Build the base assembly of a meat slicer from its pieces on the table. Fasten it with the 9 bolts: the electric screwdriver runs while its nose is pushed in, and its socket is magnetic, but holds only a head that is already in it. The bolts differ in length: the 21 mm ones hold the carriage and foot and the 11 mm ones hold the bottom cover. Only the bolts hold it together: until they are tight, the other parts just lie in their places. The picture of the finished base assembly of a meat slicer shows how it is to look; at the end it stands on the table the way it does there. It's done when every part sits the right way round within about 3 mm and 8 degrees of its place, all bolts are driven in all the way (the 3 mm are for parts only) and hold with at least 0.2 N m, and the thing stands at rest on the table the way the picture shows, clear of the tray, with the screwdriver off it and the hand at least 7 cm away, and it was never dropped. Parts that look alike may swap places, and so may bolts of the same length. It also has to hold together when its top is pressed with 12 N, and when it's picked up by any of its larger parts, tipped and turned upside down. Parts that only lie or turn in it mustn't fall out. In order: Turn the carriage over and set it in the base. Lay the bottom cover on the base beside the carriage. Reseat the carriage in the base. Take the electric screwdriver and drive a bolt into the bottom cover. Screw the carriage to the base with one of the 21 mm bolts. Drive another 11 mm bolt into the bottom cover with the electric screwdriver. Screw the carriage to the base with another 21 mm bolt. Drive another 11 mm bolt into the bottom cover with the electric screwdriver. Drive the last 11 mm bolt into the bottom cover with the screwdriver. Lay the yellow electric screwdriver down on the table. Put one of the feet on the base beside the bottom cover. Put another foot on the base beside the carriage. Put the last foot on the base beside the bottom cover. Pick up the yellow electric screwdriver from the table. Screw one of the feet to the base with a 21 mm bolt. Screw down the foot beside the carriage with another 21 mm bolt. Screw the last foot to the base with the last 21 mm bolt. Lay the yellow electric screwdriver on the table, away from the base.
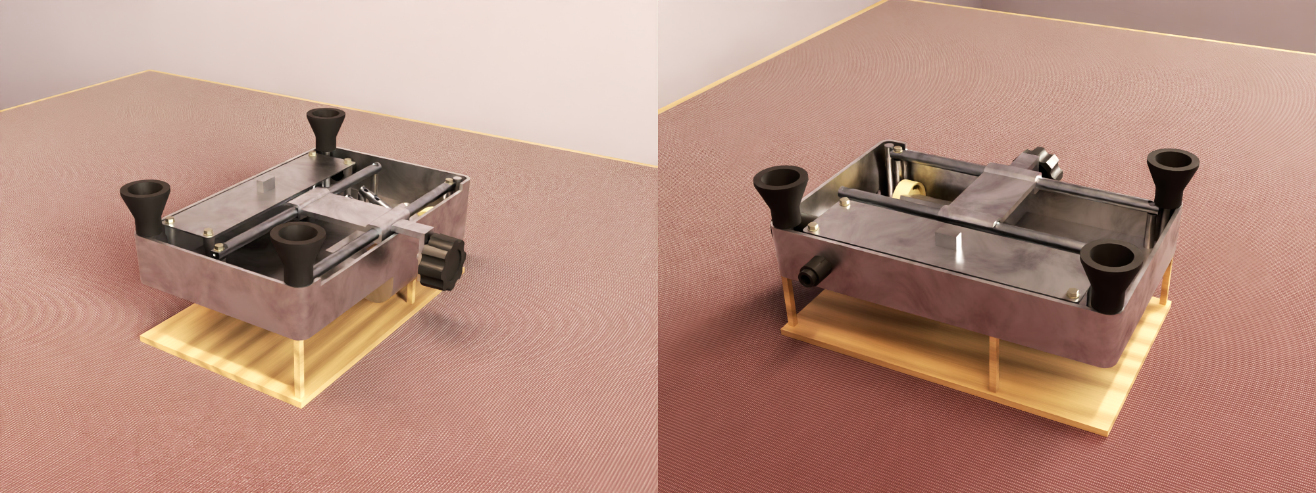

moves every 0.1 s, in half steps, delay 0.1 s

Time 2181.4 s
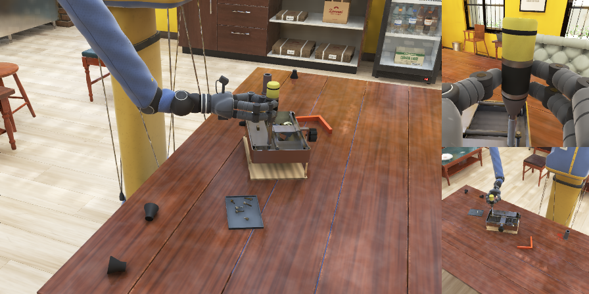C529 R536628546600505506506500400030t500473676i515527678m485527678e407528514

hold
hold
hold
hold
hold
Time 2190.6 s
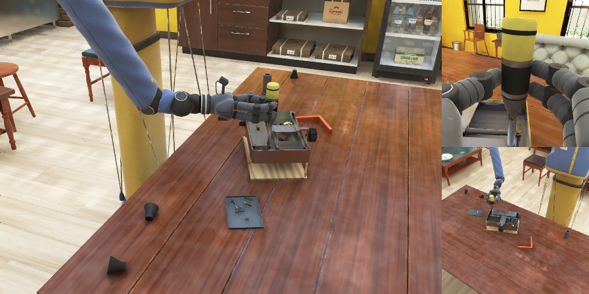C529 R536629546600505506506500400031t500473677i515527678m485527678e407529514

R500496504t500499500i500501500m500501500
Rt500498500i500502500m500502500
Rt500497500i500503500m500503500
Rt500497500i500504500m500504500
Ri500503500
Rt500498500m500501500
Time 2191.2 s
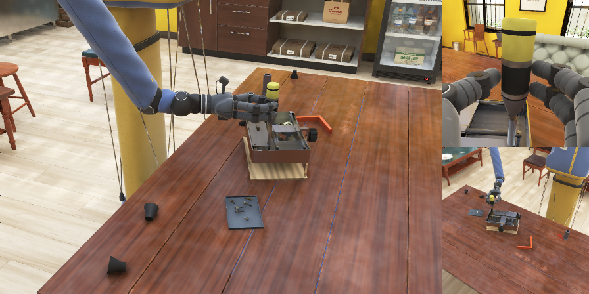C529 R536629546600505506506500400038t500469677i515530678m485530678e407529514

hold
hold
R498498502500500498500
hold
hold
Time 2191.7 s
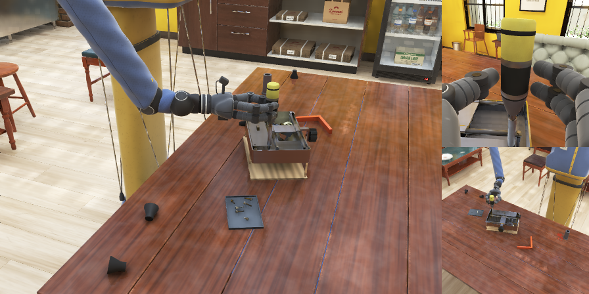C529 R536629546600505506506500400042t500467677i515532678m485532678e407529514

hold
hold
hold
hold
hold
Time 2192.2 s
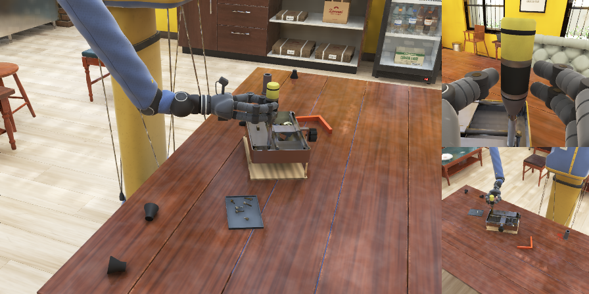C529 R536629546600504506506500400042t500467677i515532678m485532678e407529514

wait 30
R502500504498500496500
R502502504496500492500
hold
hold
hold
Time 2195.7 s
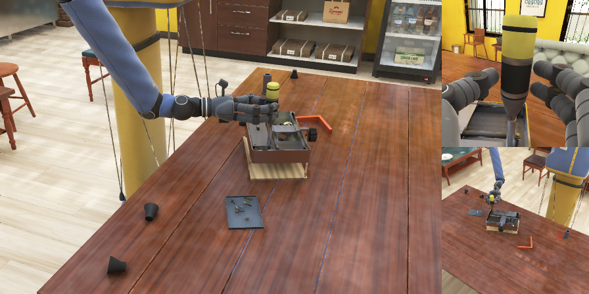C529 R537629546600501506506498400042t500467677i515532678m485532678e409532514

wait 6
Rt500503500i500498500m500498500
Rt500506500i500495500m500495500
Rm500495500
Rt500506500i500495500m500495500
Rt500503499i500499500m500499500
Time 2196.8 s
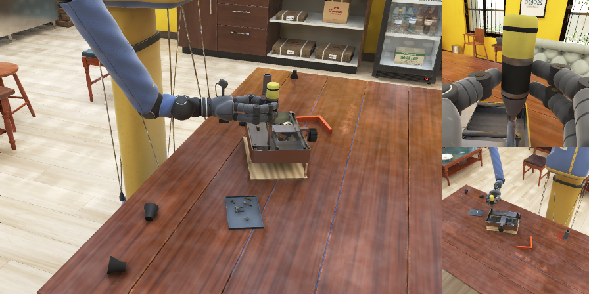C529 R537629546600501506506498400034t500471677i515529678m485528678e409532514

Rt500511496i500493498m500493498
Rt500518493i500486496m500487496
Rt500522491i500482494m500483494
Rt500521492
Rt500521492m500483494
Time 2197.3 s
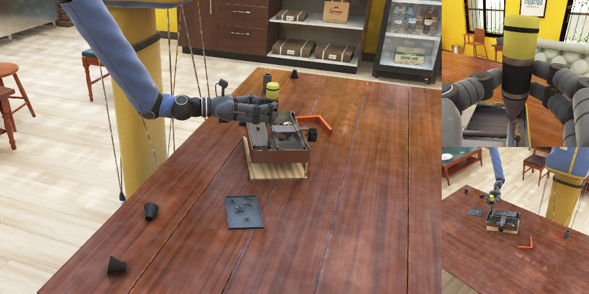C529 R537629546600501506506498400031t500474676i515528678m485527678e409532514

hold
hold
Rm500483495
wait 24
Ri500482494
hold
hold
hold
hold
hold
hold
hold
hold
hold
hold
hold
hold
hold
hold
hold
hold
hold
hold
hold
hold
hold
Rm500483494
hold
hold
Rt500520493
hold
R500492504
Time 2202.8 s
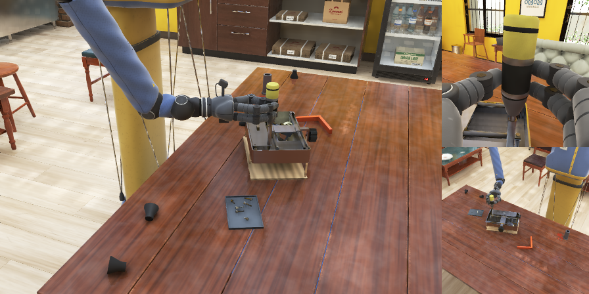C529 R537629546600501506506498400031t500474676i515527678m485527678e409532514

R500480502
R502466500498500502500
R500456500496500502500
R494456496490500504500
R486468488480498510500t500521492
